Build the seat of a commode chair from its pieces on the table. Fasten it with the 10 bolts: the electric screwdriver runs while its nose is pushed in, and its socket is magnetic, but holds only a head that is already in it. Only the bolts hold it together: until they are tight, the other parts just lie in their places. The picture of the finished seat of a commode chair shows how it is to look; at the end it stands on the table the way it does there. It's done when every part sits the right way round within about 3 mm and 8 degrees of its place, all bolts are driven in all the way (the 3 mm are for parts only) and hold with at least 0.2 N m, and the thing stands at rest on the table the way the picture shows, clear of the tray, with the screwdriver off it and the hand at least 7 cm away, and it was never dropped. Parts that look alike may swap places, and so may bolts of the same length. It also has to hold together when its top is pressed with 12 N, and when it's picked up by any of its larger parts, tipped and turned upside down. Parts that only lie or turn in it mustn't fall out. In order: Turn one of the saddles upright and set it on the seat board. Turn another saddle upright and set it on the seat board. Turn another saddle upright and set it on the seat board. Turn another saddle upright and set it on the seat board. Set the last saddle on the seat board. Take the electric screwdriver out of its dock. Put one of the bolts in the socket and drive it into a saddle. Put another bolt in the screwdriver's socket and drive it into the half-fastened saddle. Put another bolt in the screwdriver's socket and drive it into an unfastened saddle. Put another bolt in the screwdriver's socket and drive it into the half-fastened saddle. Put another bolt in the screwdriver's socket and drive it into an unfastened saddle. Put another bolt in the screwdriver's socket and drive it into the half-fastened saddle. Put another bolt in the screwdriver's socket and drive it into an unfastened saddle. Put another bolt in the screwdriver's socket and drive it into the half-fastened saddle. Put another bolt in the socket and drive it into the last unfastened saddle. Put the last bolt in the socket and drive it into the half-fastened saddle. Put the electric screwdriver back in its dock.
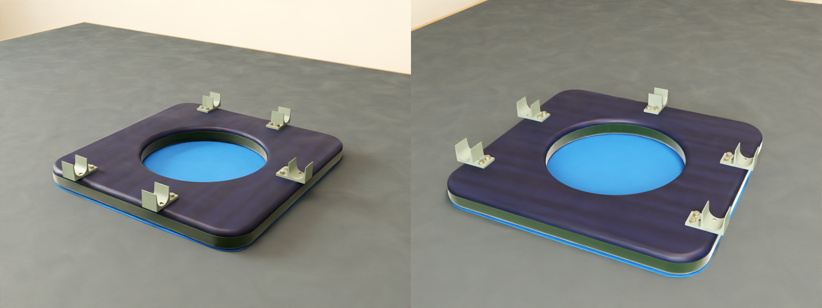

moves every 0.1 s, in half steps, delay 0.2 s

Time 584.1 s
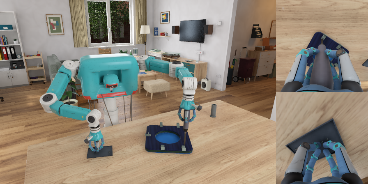C518 R435671492500600500459500591014t500486623i513500623m500514623r487500623e367602512 L566623491499600501470501405022t500517622i518500622m500482622r483500622e562566563

L498502501i458496461r542496461
L498502501i458496461r542496461
L500500500i458496460r542496460
Rr499500500 Li458496460r542496460
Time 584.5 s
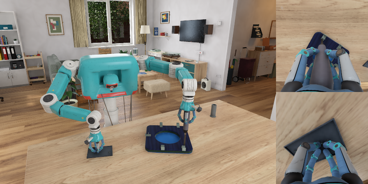C518 R435671492500600500459500591014t500486623i513500623m500514623r487500623e367602512 L566625490499600501470501405022t500517622i518500622m500482622r483500622e562566563

L500496503i458496460r542496460
L498496504i458496461r542496461
Li458496460r542496460
L497496502i458496460r542496460
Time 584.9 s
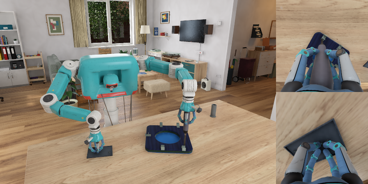C518 R435671492500600500459500591014t500486623i513500623m500514623r486500623e367602512 L566626490499600501470501405022t500517622i518500622m500482622r483500622e562567563

Li458496460r542496460
L500496503t500470478i458496461r542496461
L502496503i458496461r542496461
L504496505i458496460r542496460
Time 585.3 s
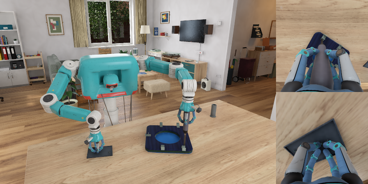C518 R435671492500600500459500591014t500486623i513500623m500514623r486500623e367602512 L565626490499600501470501405022t500517622i518500622m500482622r483500622e562567563

L501496504i458496460r542496460
L497496500i458496461r542496461
L496496498502500499500i458496460r542496460
Li458496460r542496460
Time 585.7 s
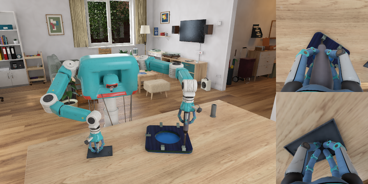C518 R435671492500600500459500591014t500486623i513500623m500514623r486500623e367602512 L566626491499600501470501405022t500517622i518500622m500482622r483500622e562567563

Li458496460r542496460
L501496504i458496460r542496460
Li458496460r542496460
Li458496460r542496460
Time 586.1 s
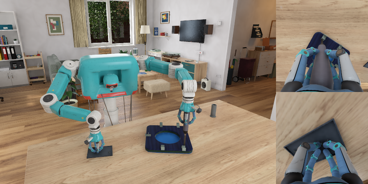C518 R435671492500600500459500591014t500486623i513500623m500514623r486500623e367602512 L566626490499600502470502405022t500517622i518500622m500482622r483500622e561567562

Li458496461r542496461
Li458496460r542496460
Li458496460r542496460
Li458496460r542496460
Rt500499500 Li458496460r542496460
Rt500505500i495500500m500495500r505500500 Li458497460r542497460
Li458497460r542497460
Rt500505500i495500500m500495500r505500500 Li458497460r542497460
Rt500505500i494500500m500494500r506500500 Li458497461r542497461
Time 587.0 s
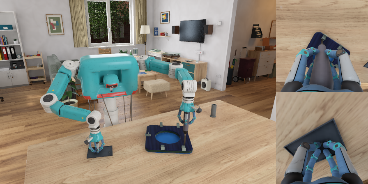C518 R435671492500600500459500591013t500487623i513500623m500513623r487500623e367602512 L566626491499600502470501405022t500517622i518500622m500482622r483500622e562567563

Rt500505500i495500500m500495500r505500500 Li458497460r542497460
Rt500505500i494500500m500494500r506500500 Li458497460r542497460
Rt500505497i492500496m500492496r508500496 Li458497461r542497461
Rt500514491i479500486m500478486r521500486 Li458497461r542497461
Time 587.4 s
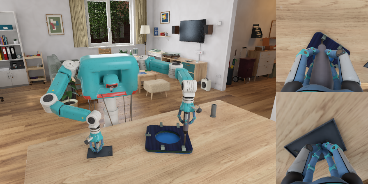C518 R435671492500600500459500591002t500493624i508500624m500508624r492500624e367602512 L566626491499600502470501405022t500517622i518500622m500482622r483500622e562567563

Rt500522484i469500475m500468475r532500475 Li458497461r542497461
R500490503t500523484i468500473m500467472r533500473 L500496503i458497460r542497460
R500480503 L500498503i458497460r542497460
R500468500 L500498503i458497460r542497460
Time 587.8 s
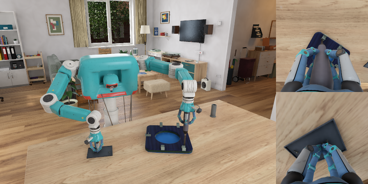C518 R435671492500600500459500591000t500495623i505500623m500506624r494500624e367602512 L566626491499600502470501405022t500517622i518500622m500482622r483500622e562567563

R500464503t500522484 L498500501i458497461r542497461
R500468503 L498500501i458497461r542497461
R498474501 L500500503i458497460r542497460
R498484501 L500500503i458497460r542497460
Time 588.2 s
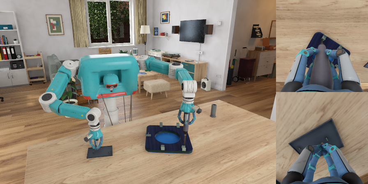C518 R435665492500600500459500591000t500496623i505500623m500506624r494500624e366599511 L566627490499600502470501405022t500517622i518500622m500482622r483500622e561567562

Li458497460r542497460
R501496502 Li458497460r542497460
Li458497460r542497460
Li458497460r542497460
Li458497460r542497460
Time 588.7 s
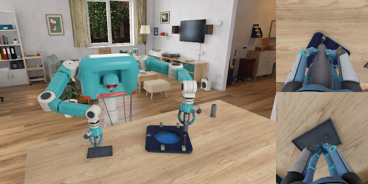C518 R435663492500600500459500591000t500496623i505500623m500506624r494500624e366598511 L566627490499600502470501405022t500517622i518500622m500482622r483500622e561568562

Li458497460r542497460
Li458497460r542497460
Li458497460r542497460
Li458497460r542497460
Li458497460r542497460
Li458497460r542497460
Li458497460r542497460
Li458497460r542497460
Li458497460r542497460
R506498501500516497500 L500502503i458497460r542497460
R515498504502542493500 L500504503i458497460r542497460
R522498506507562490500 L501506502i458497460r542497460
R526500508510576487500 L500506503i458497461r542497461
R529500506510582487500 L500508503i458497461r542497461
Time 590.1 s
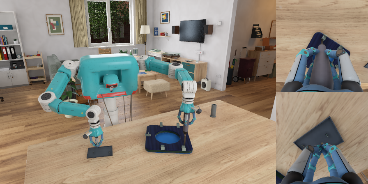C518 R436663492502600501473500596000t500496623i505500623m500506624r494500624e366600511 L566627490499600502470501405022t500517622i518500622m500482622r483500622e561568562

R529498506513584488500 L499508506i458497461m500543457r542497461
R530496507516582488500 Li458497461r542497461
R530498507519582489500 L498506504i458497460m500543456r542497460
R532498506523582491500 L498506501t500470477i458497460r542497460
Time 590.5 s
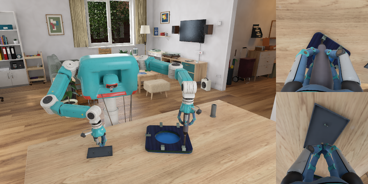C518 R444663494515599505539489591000t500496623i505500623m500506624r494500624e368607515 L566628491499600501470501405022t500517622i518500622m500482622r483500622e562568563

R531498505526582491500 L500506500i458497461m500543457r541497461
R529498506527580493500 Li458497460r541497460
R529498506528580491500 L500506503i458497460r542497460
R529498506530578493500 Li458497461r542497461
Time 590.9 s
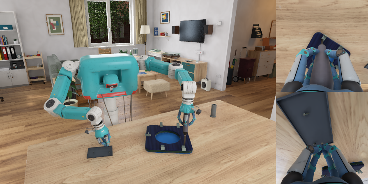C518 R450663495526596509580474554000t500496623i505500623m500506624r494500624e370612519 L566628490500600501470501405022t500517622i518500622m500482622r483500622e561568562

R530500507534576495500 Li458497461r541497461
R530498507536578495500 L500508503i458497461r541497461
R529498506539576496500 Li458497461r542497461
R529498506541574495500 Li458497461r542497461
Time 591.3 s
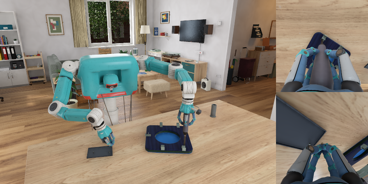C518 R458664497538592513592464484000t500496623i505500623m500506624r494500624e375620525 L566628490500600502470501405022t500517622i518500622m500482622r483500622e561568562

R531498505542574496500 Li458497461r542497461
R531500505544572500500 Li458497461r541497461
R530500507547570500500 L500508503i458497461r541497461
R530500507549570499500 Li458497461r542497461
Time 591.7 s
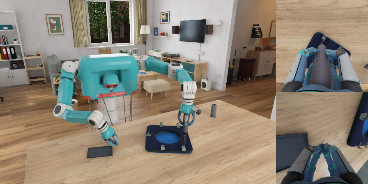C518 R464664498548586516570473433000t500496623i505500623m500506624r494500624e378624529 L565628490500600502470501405022t500517622i518500622m500482622r483500622e561568562

R529498506552568499500 Li458497461r542497461
R529498506553566501500 Li458497461r542497461
R529500506553562501500 L501508502i458497461r541497461
R526498505547554500500 Li458497461r541497461
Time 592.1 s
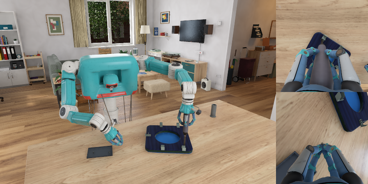C518 R471664499558579519525505403000t500496623i505500623m500506624r494500624e385628535 L565629491500600501470501405022t500517622i518500622m500482622r483500622e561568562

R521498505540544500500 L500508503i458497461r542497461
R514498505526528501500 Li458497461r542497461
R507498502510510500500 Li458497461r542497461
Li458497461r542497461
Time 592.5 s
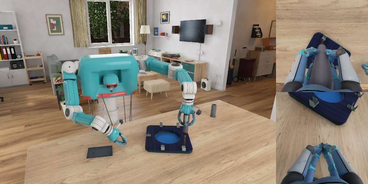C518 R477664500566572521482543411000t500496623i505500623m500506624r494500624e391631540 L566629490499600502470501405022t500517622i518500622m500482622r483500622e561568562

Li458497461r542497461
L500508503i458497461r542497461
Li458497461r542497461
Li458497461r542497461
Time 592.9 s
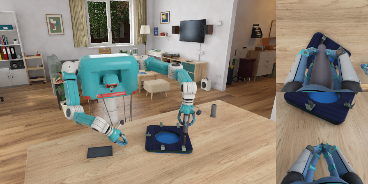C518 R478665500567571522480545413000t500496623i505500623m500506624r494500624e391631540 L566629490499600502470501405022t500517622i518500622m500482622r483500622e561568562

L500508503i458497461r542497461
Li458497461r542497461
Li458497461r542497461
Li458497461r542497461
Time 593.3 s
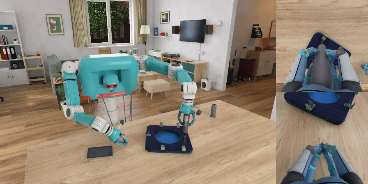C518 R478664500567571521481544413000t500496623i505500623m500506624r494500624e391631540 L566629491499600502470501404022t500517622i518500622m500482622r483500622e561569562

Li458497460r542497460
Li458497460r542497460
Li458497460r542497460
Li458497461r542497461
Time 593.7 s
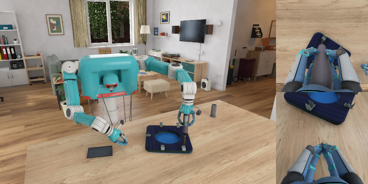C518 R478664500567571521481544413000t500496623i505500623m500506624r494500624e391631540 L566629490499600501470501405022t500517622i518500622m500482622r483500622e561569562

Li458497461r542497461
Li458497461r542497461
Li458497460r542497460
L500502503i458497460r542497460
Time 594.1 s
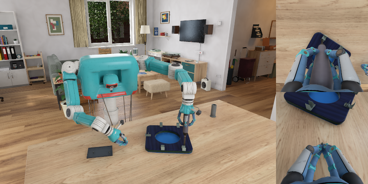C518 R478664500567571521481544413000t500496623i505500623m500506624r494500624e391631540 L566629491499600501470501405022t500517622i518500622m500482622r483500622e561569562

L500480503i458497460r542497460
L494458505500496500500i458497460r542497460
L476444511499480506500i458497460r542497460
L452438516497460512500i458497460r542497460
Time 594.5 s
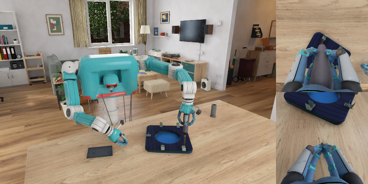C518 R478665500567571522481544413000t500496623i505500623m500506624r494500624e391631540 L566627491499600502470502404022t500517622i518500622m500482622r483500622e562567563

L431456521497442517500i458497460r542497460
L417476526501432522500i458497460r542497460
L413490527502428523500i458497460r542497460
L415492526505426524500i458497460r542497460e521502525
